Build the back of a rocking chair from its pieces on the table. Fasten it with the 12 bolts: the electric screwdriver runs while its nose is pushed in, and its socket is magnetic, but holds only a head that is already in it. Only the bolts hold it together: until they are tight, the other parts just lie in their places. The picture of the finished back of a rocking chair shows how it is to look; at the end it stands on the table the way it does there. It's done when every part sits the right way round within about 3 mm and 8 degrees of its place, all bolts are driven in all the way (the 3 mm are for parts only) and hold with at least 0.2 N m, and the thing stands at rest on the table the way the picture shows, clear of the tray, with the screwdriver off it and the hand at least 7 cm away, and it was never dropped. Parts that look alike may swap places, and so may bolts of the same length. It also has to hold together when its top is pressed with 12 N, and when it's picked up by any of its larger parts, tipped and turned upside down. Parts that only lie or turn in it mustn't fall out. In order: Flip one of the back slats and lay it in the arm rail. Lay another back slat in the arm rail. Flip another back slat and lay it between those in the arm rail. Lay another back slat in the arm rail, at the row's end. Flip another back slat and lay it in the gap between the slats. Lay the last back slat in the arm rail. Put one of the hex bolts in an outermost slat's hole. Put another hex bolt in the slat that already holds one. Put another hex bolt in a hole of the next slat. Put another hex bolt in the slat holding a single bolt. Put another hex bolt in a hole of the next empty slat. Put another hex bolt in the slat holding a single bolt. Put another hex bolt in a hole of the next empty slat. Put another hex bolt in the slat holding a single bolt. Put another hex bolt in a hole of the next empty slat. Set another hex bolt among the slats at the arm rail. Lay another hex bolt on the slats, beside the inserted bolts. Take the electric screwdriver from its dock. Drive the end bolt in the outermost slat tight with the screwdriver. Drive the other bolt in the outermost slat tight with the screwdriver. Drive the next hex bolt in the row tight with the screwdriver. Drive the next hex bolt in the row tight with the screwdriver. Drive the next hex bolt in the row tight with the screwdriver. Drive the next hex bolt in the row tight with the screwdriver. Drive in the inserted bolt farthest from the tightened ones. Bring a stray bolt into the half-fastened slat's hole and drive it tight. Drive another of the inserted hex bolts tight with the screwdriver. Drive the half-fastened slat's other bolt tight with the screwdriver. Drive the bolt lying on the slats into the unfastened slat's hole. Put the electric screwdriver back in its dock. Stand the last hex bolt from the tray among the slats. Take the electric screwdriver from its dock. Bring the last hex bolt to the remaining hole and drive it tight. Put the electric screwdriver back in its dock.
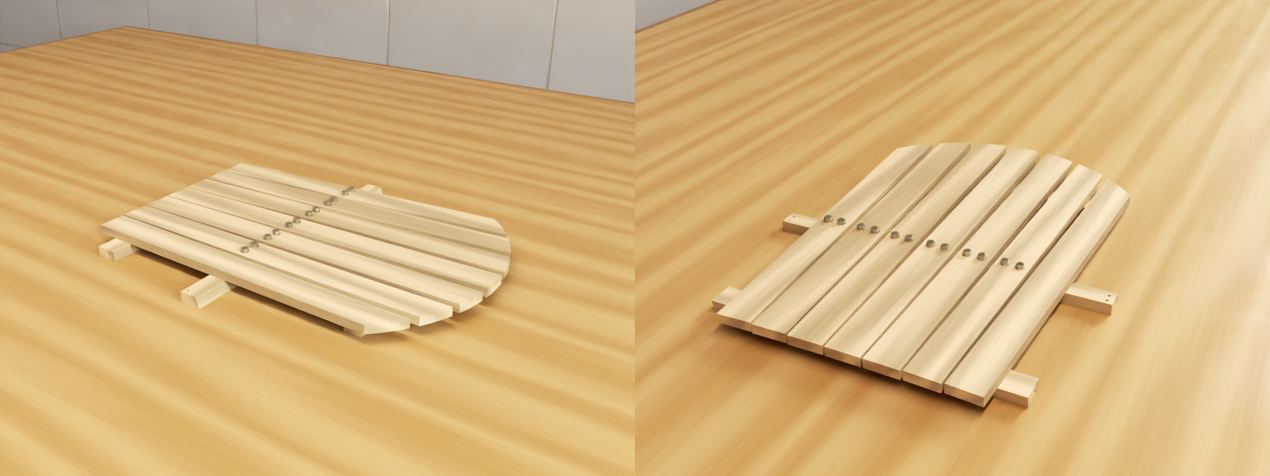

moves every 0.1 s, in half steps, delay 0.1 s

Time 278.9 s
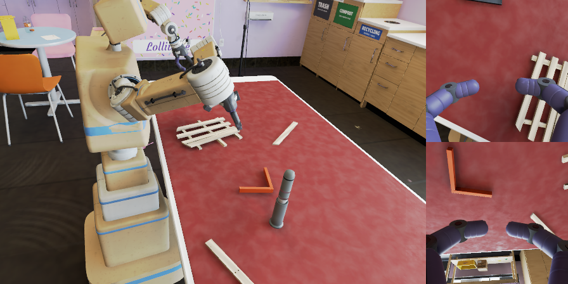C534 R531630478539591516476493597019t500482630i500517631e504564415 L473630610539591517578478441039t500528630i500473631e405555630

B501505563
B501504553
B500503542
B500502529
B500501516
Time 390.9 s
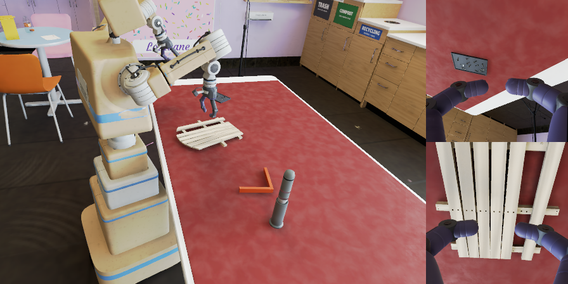C534 R504661548500600497448503585039t500472631i500527630e505567499 L453630638536591521419520555018t500517630i500483631e386564651

B462464513
B458461514
B457459514
B460461514
B466467512
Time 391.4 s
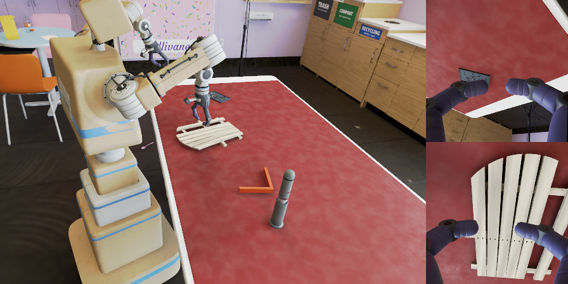C534 R495661526500600497444502583039t500472631i500527630e499567477 L440629613535591523416520551018t500517630i500483631e373564624

B474476508
R500498502 B485486505
B492492503
B489491503
B479483506
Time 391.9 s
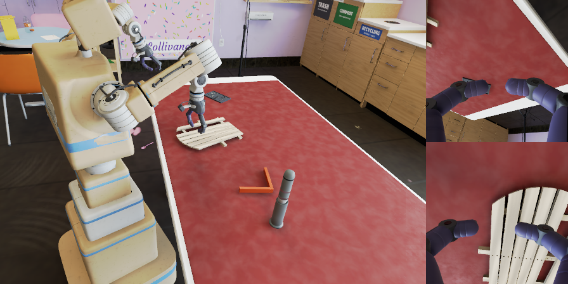C534 R491661513500600497441502581039t500472631i500527630e496567465 L434629598535591524415520549018t500517630i500483631e366564608

B469475510
B461468513
B456464514
B455463515
L500500502500500500500 B458465514
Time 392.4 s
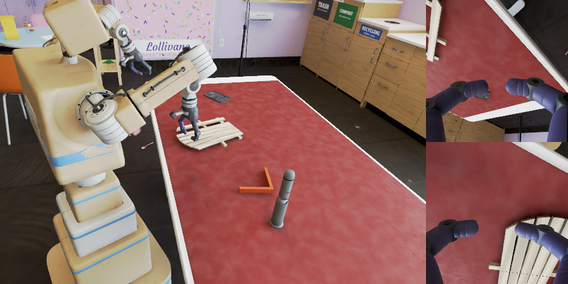C534 R484661495501600498438502579039t500472631i500527630e491567446 L423629578534591525413520546018t500517630i500483631e355564585

B463470512
B471477509
B482486506
B492492503
B495490503
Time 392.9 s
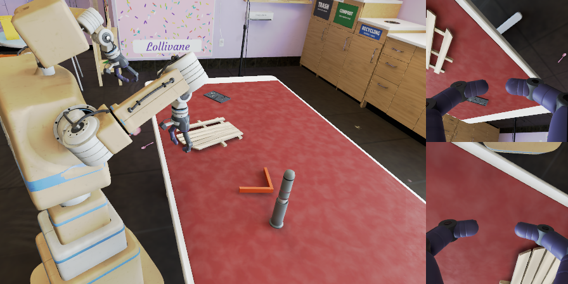C534 R477661477501600498435502576039t500472631i500527630e486567430 L413629557533591527411520542018t500517630i500483631e345564562

B490480506
B484468510
B480459513
B476451515
B474448516
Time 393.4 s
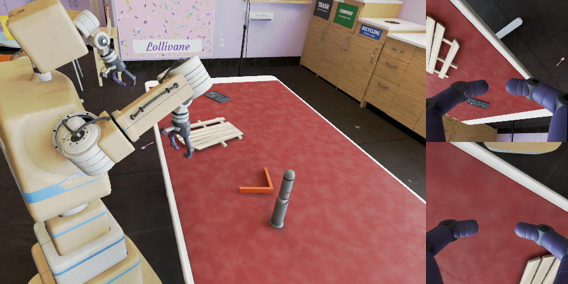C534 R479661466501600498433502574039t500472631i500527630e490567417 L413629544532591528410520540018t500517630i500483631e345564546

L500500502 B474446516
B475449515
B477454514
B481463512
B487474508
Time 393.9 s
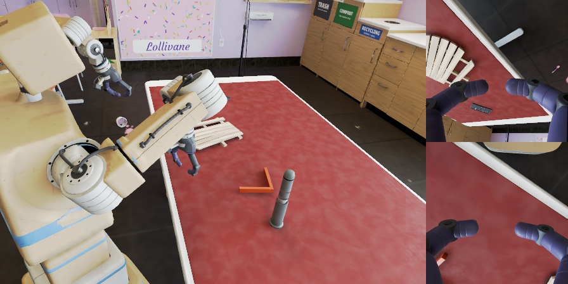C534 R485661442501600498429502571039t500472631i500527630e497567396 L415629517530591529408520534018t500517630i500483631e346564516

B494486504
B496492502
B492487504
B485477507
B479467510
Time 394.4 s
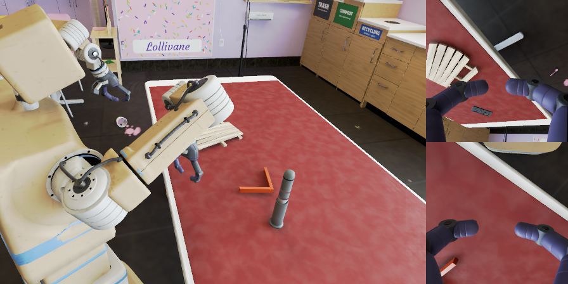C534 R487661435501600497428503569039t500472631i500527630e500567387 L415630509530591529408520532018t500517630i500483631e346564504

B474459512
B470452514
B469450514
B470450514
B471452514
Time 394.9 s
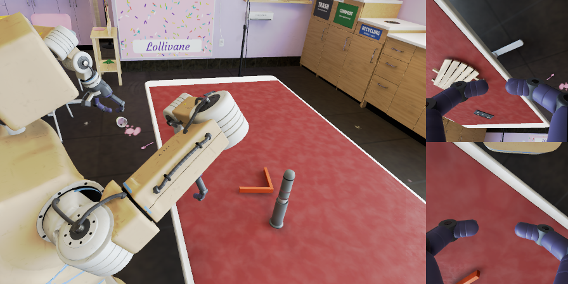C534 R491661412501600498425502566039t500472631i500527630e506567366 L416629482529591531406520529018t500517630i500483631e348564477

B474458513
B479467510
B486478506
B493489503
B498491502
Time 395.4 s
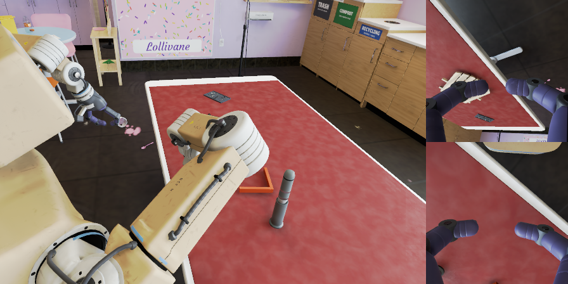C534 R496661393501600498422502563039t500472631i500527630e512567349 L418629461527591533405520525018t500517630i500483631e350564452

B498481505
B496466509
B494454512
B493446514
B492443515
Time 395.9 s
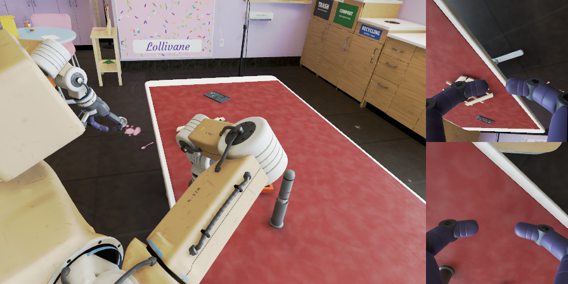C534 R503661386501600498421503561039t500472631i500527630e522567340 L424629451527591533405520522018t500517630i500483631e357564440

B492442514
B494449512
B495458511
B496471508
B498485504
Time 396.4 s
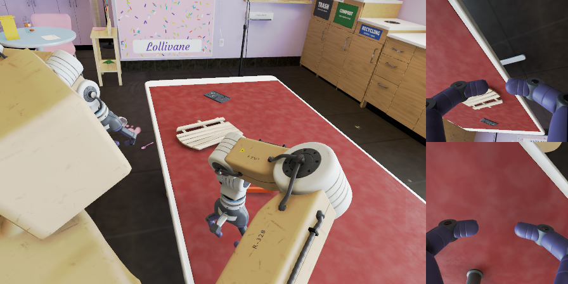C534 R520661370501600498418502557039t500472631i500527630e540567326 L438629431525591534404520518018t500517630i500483631e370564418

B498490502
B496481505
B493468509
B490456512
B489447514
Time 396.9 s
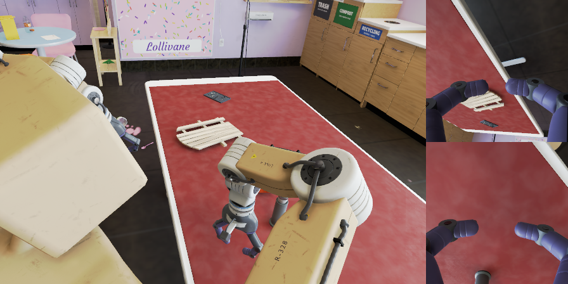C534 R526661364502600497416503555039t500472631i500527630e548567320 L442630424524591534403520515018t500517630i500483631e376564408

B488443515
B488442516
B489449514
B491457512
B494470508
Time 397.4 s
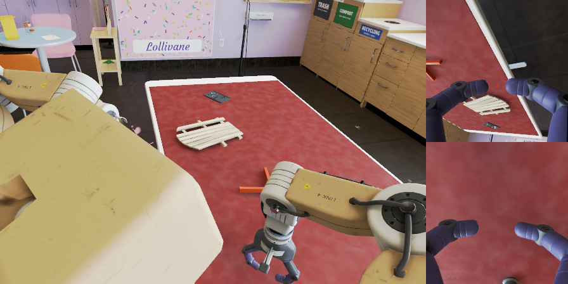C534 R544661347501600498414502550039t500472631i500527630e567567305 L457629402522591536403520510018t500517630i500483631e390564383

B496484504
hold
hold
hold
hold
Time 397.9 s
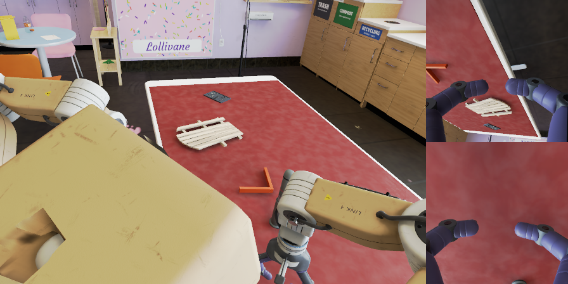C534 R548661342501600498413502549039t500472631i500527630e572567300 L461629396522591536402520509018t500517630i500483631e395564376

hold
hold
hold
hold
hold
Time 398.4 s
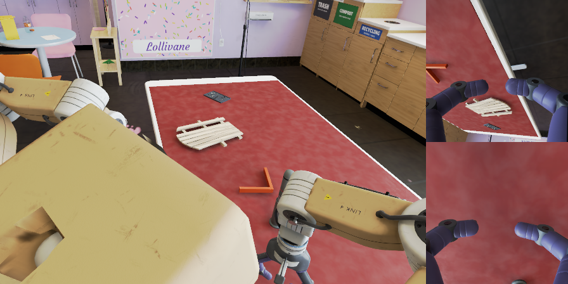C534 R548661342502600498413502549039t500472631i500527630e573567300 L460629396522591536402520509018t500517630i500483631e395564376

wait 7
R507498496500502500500
R520500495500504500500
R539504493502508500500
R560504490502512500500
R582506488500516500500
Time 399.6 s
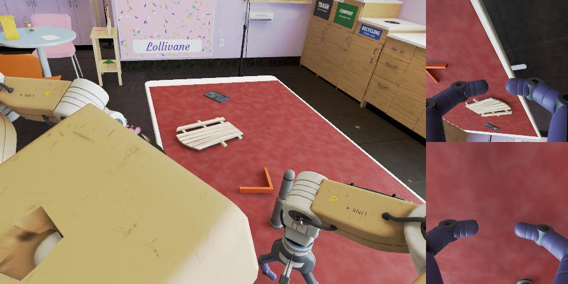C534 R552661342501600498415502552039t500472631i500527630e575568299 L460629396522591536402520509018t500517630i500483631e395564376

R598510488500520500500
R606510488502522500500
R609508486502524500500
R609508484502524499500
R611508487502524499500
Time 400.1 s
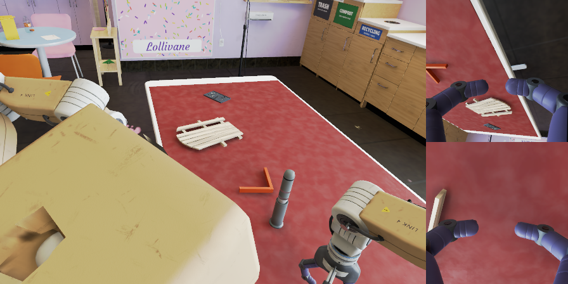C534 R578664339500600499425501567039t500472631i500527630e587571291 L461629396522591536402520509018t500517630i500483631e395564376

R608508488500522498500
R608508490500522498500e515534498
R607510492502522499500
R602510495502522499500
R592508496500520498500
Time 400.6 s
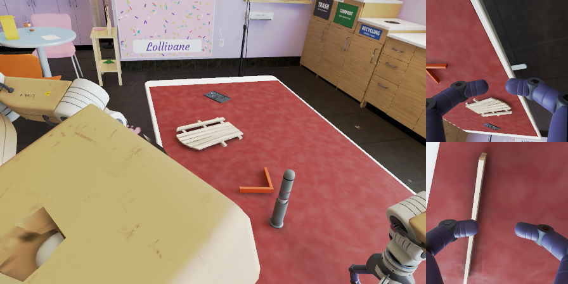C534 R604667337500600499439500580039t500472631i500527630e593578287 L461629396522591536402520509018t500517630i500483631e395564376

R578506495500518498500e478550540
R557504494500512498500
R534502494502508499500
R517498498
R505498497
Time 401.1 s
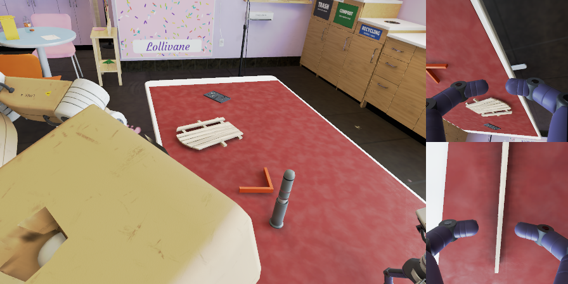C534 R626669336499600500453500588039t500472631i500527630e590588293 L461629396522591536402520509018t500517630i500483631e395564376

hold
hold
hold
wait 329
R495504497t500502499i500498499
R494514500t500505498i500493498
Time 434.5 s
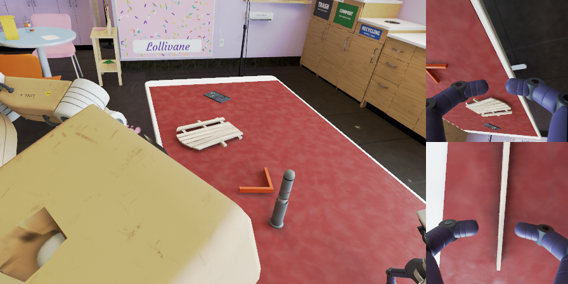C534 R627669336500600500453500588039t500472631i500527630e589588294 L461629396522591536402520509018t500517630i500483631e395564376

R493528502t500508497i500488496
R493540504498500500500t500510496i500485494
R494546507t500507498i500490496
R497544505t500507498i500491497
R498540501t500506499i500494499e485546511
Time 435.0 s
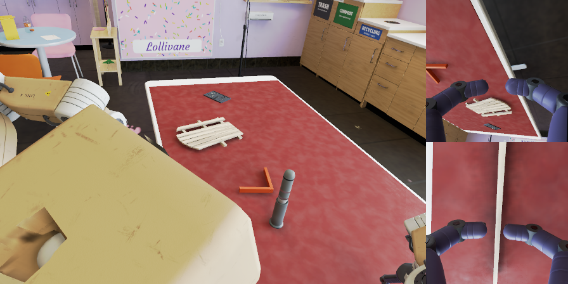C534 R626678338500600499453501588014t500482626i500513625e586596298 L461629396522591536402520509018t500517630i500483631e395564376

R496534499t500496504i500509506e485544509
R495524497
R495516495502500500500i500510505
R497508495
Rt500499500
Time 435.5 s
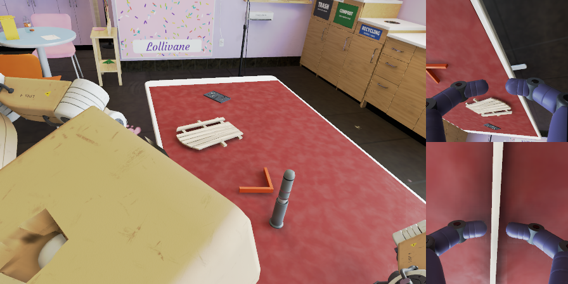C534 R625687339499600499453500588022t500480630i500519630e584604299 L461629396522591536402520509018t500517630i500483631e395564376

hold
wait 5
R498496493
R500496492
hold
hold
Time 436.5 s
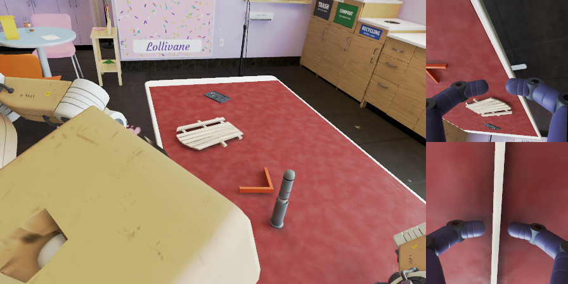C534 R626687339499600500453500588024t500479630i500519630e584605299 L461629396522591536402520509018t500517630i500483631e395564376

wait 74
Rt500502500i500499500
Rt500506500i500495500
hold
Ri500495500
Rt500503500i500495500
Ri500495500
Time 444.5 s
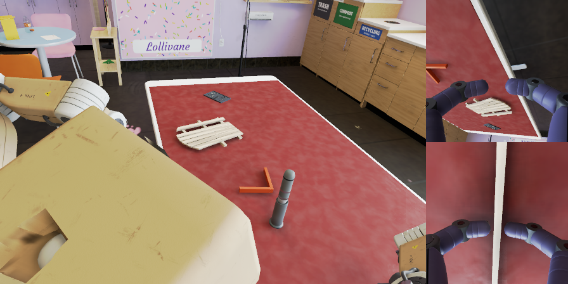C534 R626687338499600500453500588014t500485630i500515630e584605299 L461629396522591536402520509018t500517630i500483631e395564376

Rt500503500i500495500
Rt500503500i500495500
Rt500504500i500495500
Rt500499500i500499500
Rt500503497i500494496
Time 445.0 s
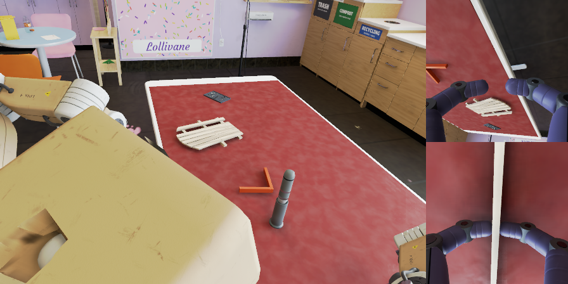C534 R626687338499600500453500588004t500488631i500509631e584605299 L461629396522591536402520509018t500517630i500483631e395564376

Rt500507495i500488492
Rt500510494i500485490
Ri500487491
Rt500509495i500485491
hold
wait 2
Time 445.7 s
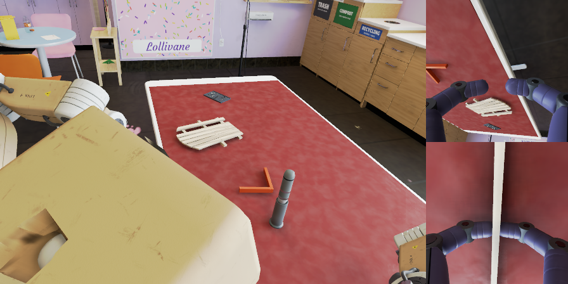C534 R626687338499600500453500588002t500489629i500508630e584605299 L461629396522591536402520509018t500517630i500483631e395564376

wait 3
R498492493
R498484493
R497470495
R495454495
R496438493i500485490
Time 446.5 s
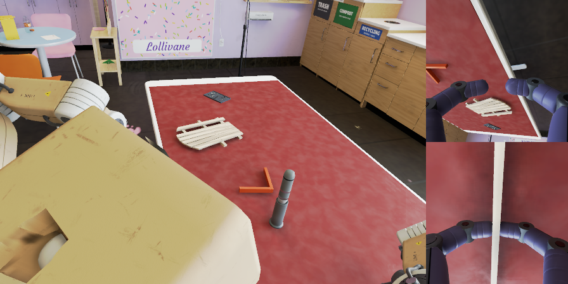C534 R626683338500600500453500588002t500489629i500508630e585602299 L461629396522591536402520509018t500517630i500483631e395564376

R496430493
R496440493
R496456493
R496478493
hold
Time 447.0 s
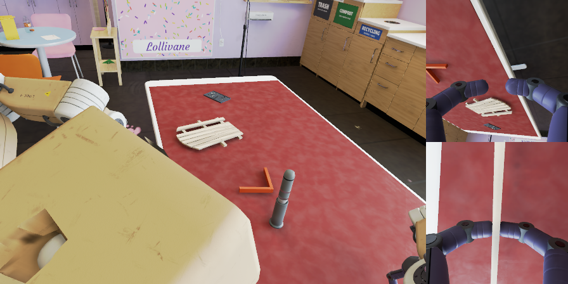C534 R626669338500600500453500588002t500489629i500508630e586592298 L461629396522591536402520509018t500517630i500483631e395564376

R495498495
hold
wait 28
B501503498
Rt500509495i500485489 B503515490
B506530479
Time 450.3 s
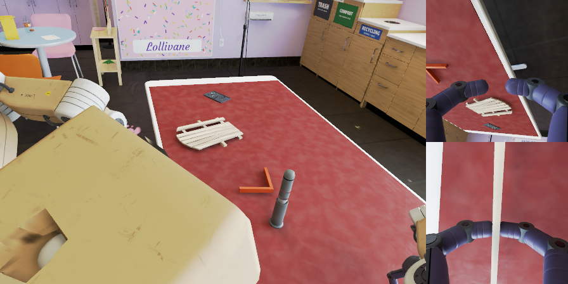C534 R626670338499600500453500589002t500489629i500508630e586592298 L461629396522591536402520509018t500517630i500483631e394564376

B509542471
B511547468
B510544471
B507534477
B504519487
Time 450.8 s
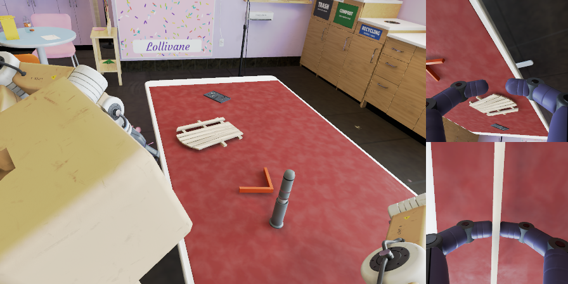C534 R615669338500600500463500593002t500489629i500508630e572592302 L457630414526591533404520519018t500517630i500483631e390564398

B502513491
R498500491500500500500 B502521486
B503535475
B504545468
B504548467
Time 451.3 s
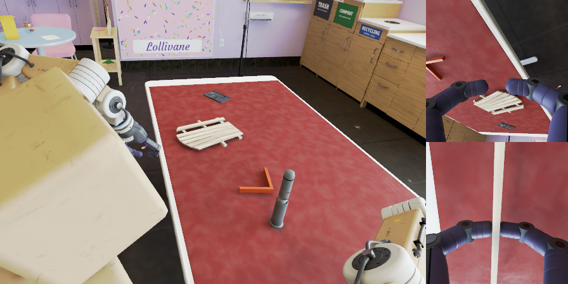C534 R609670336499600500469500595002t500489629i500508630e564592303 L456629421527591532405519526018t500517630i500483631e388564411

B504542470
B503529479
R502500490 B502515489
B504513490
B510523482
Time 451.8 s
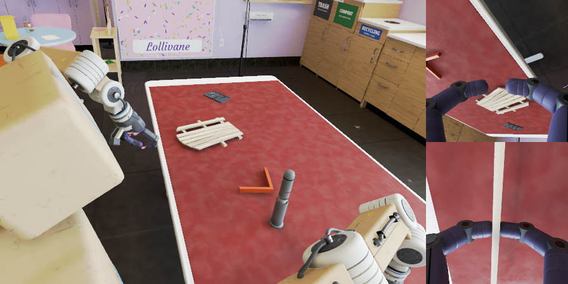C534 R600669335500600499476501597002t500489629i500508630e552592306 L454629433530591530408520533018t500517630i500483631e386564429

B516537472
B520545466
B521546465
B519541468
B514531476
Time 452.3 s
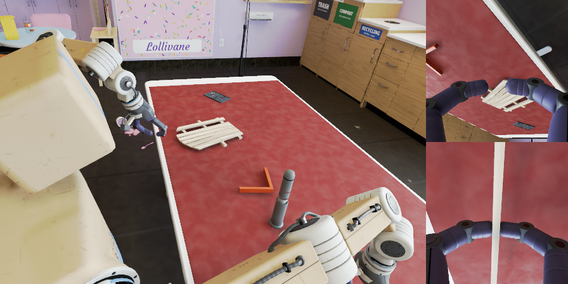C534 R595669339500600499486501599002t500489629i500508630e543592314 L459630450533591526411520542018t500517630i500483631e391564453

B507517487
B504511492
B506520485
Ri500484489 B509535475
B512545467
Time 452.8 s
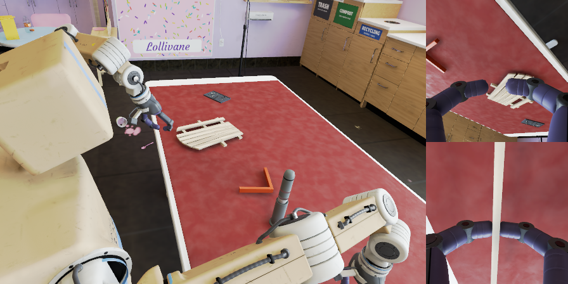C534 R592670338499600500493500600002t500489629i500508630e539592319 L464628457534590525414519548018t500517630i500483631e395564467

B514548464
B513546466
B510536473
B506522484
B505512492
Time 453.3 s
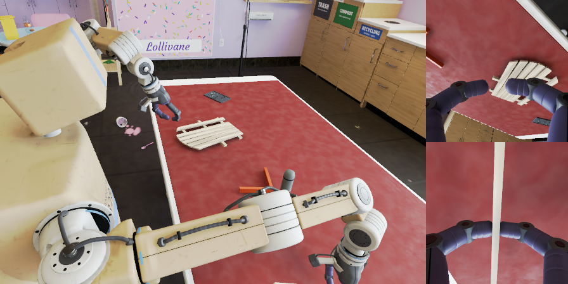C534 R582669343499600499505501600002t500489629i500508630e528592328 L470629478537591520421520558018t500517630i500483631e402564492

B510515488
B518525479
B525535471
B527538469
B524534471
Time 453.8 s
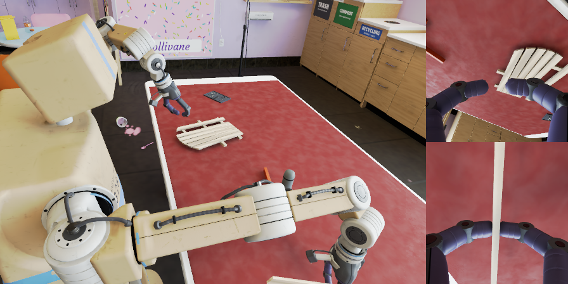C534 R582670346499600500512500599002t500489629i500508630e526592335 L480629488538591517425520563018t500517630i500483631e412565507

B516523480
B508513490
B507512491
B512523482
B518535473
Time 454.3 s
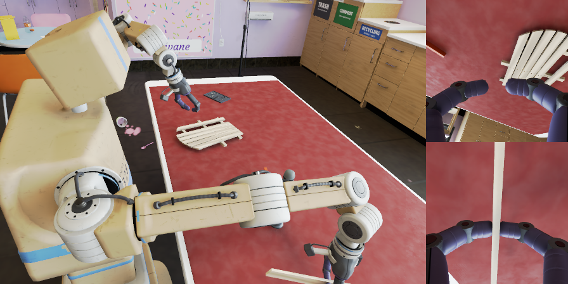C534 R582669348499600500518500598002t500489629i500508630e525592342 L487629495540590516429520568018t500517630i500483631e423564521

B522541469
Rt500509496 B522540470
B517531476
B509517487
hold
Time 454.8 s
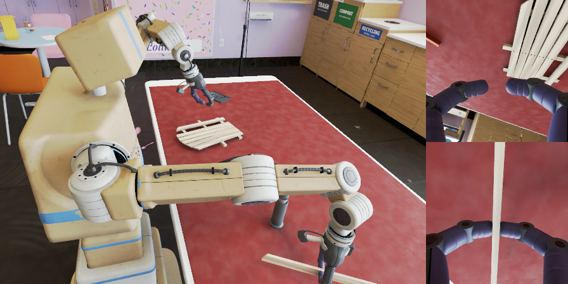C534 R580669355499600499528501596002t500490630i500508630e523592353 L502630512541591511436520574018t500517630i500483631e439564541

Ri500484488
hold
hold
hold
hold
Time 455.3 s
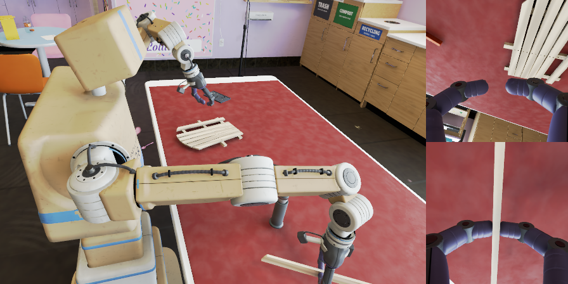C534 R580669354499600500528500596002t500490630i500508630e523592354 L502629511541591511436520574018t500517630i500483631e440564543

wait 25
Rt500508495
hold
hold
hold
hold
R493488504502496500500
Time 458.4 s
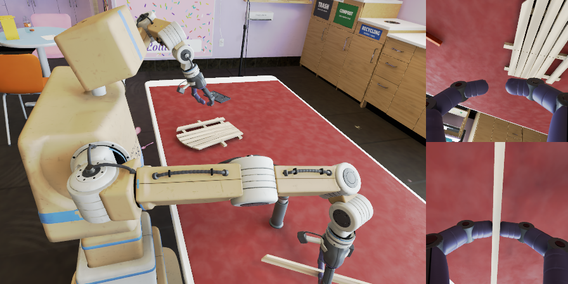C534 R580669354499600500528500596002t500489630i500508630e523592354 L502629511541591511436520574018t500517630i500483631e440564543

R489478510504492499500
R482460520507484498500
R476440531509476498500
R471420540513468497500e488432466
R468410545515462498500
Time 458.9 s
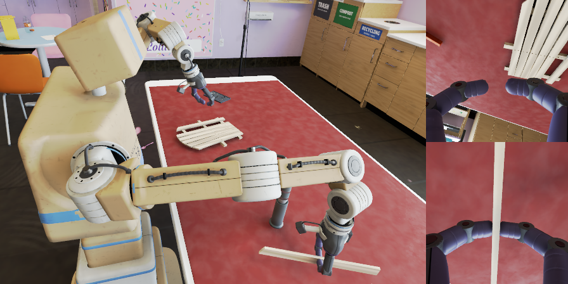C534 R578662359500600504517496599002t500489630i500508630e522584350 L502629511541591511436520574018t500517630i500483631e440564543

R467406549517460496500
R466410551518458494500
R468408554518458492500
R468406554517456492500
R469408556517456490500e474450506
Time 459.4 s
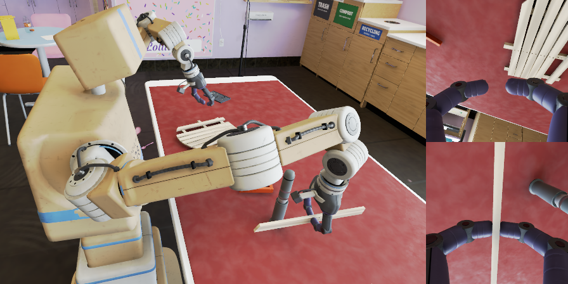C534 R570636374502598521476480595002t500489630i500508630e517567341 L502629511541591511436520574018t500517630i500483631e440564543

R468410562519454488500
R466416561520454486500
R465416563521452483500
R465420565522450479500
R464424569522448477500
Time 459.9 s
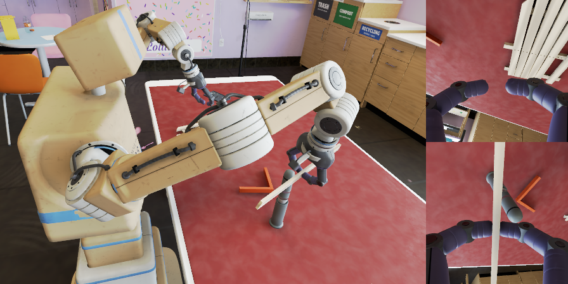C534 R562613391502593538435473571002t500489630i500508630e510555340 L502629511541591511436520574018t500517630i500483631e440564543

R460436575523448473500t500509495i500485489
R457444580525446467500
R456454584526444461500
R458468586527442459500
R456486592528442454500
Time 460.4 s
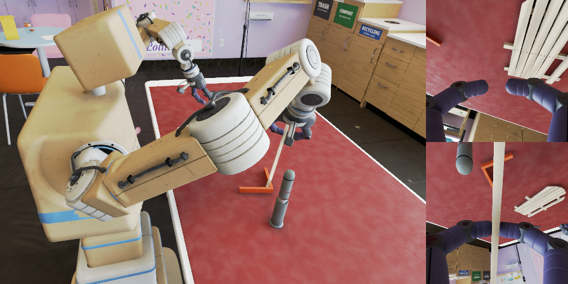C534 R552598413504582558404487525002t500489630i500507630e507552334 L501629511541591511436520574018t500517630i500483631e440564543

R456504594529444450500
R458522591528448447500i500485490
R459538587528452447500
R460554583525456449500
R462566577525462451500
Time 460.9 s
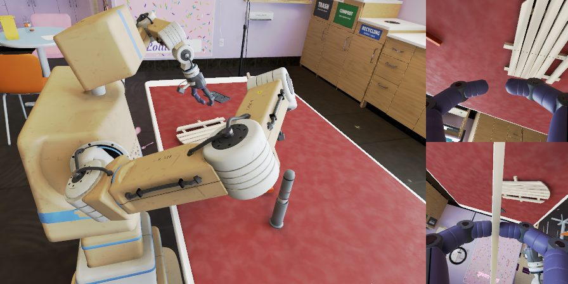C534 R541602438505564577408533479002t500489630i500507629e512561332 L502629511541591511436520574018t500517630i500483631e440564543

R463576573522468452500e529558524
R464582569522472452500
R465586565521474452500
R468586560520476453500
R471588557520480455500
